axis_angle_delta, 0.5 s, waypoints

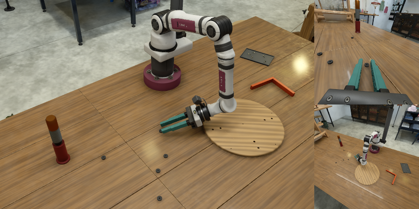R 264 -195 26, -46 -80 -37, -87 50 0, 24. Camera 895 -709 867, -59 45 -67, 60 80 1

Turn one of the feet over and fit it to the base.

position: -0.4 -0.2 -0.7
